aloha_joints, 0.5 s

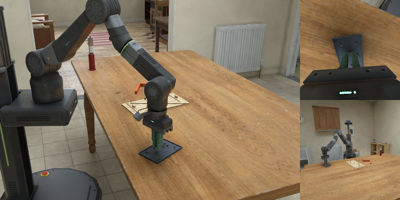R joints 32 61 64 0 55 107, 555 -382 794, 1 -1 -100, -66 75 -1, 11. Torso joints 432. Base. Camera 490 -1420 1420, 3 92 -39, 100 -3 0
[0.550, 1.065, 1.111, -0.003, 0.967, 1.869, 0.10, 0.432, 0.000, 0.000, 0.000]

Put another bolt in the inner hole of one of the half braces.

[0.552, 1.084, 1.109, -0.003, 0.948, 1.867, 0.10, 0.432, 0.000, 0.000, 0.000]
